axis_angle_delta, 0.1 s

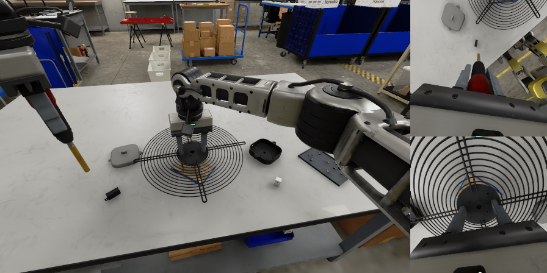R 517 39 848, -3 0 -100, -23 97 1, 57. L 387 267 1046, 0 0 -100, -76 -65 0, 35. Base. Head 0 40. Camera 126 0 1226, 77 0 -64, 0 -100 0

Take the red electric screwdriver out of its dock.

right position: -0.2 0.0 0.2; rotation: 0.08 -0.13 -0.99 0.3; gripper: 6.8
left position: 0.0 0.0 0.1; gripper: 2.5
base: 0.0 0.0 0.0
head: -0.1 0.0
